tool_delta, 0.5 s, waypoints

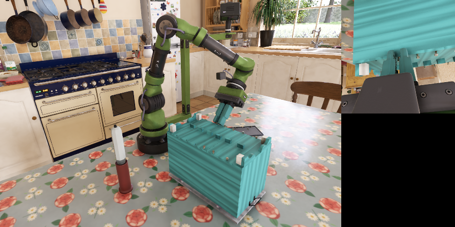R 157 309 651, -48 77 -42, 66 0 -75, 10. Camera 500, -2 39 92, 100 5 0

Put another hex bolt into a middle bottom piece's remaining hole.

R494500480500500500500
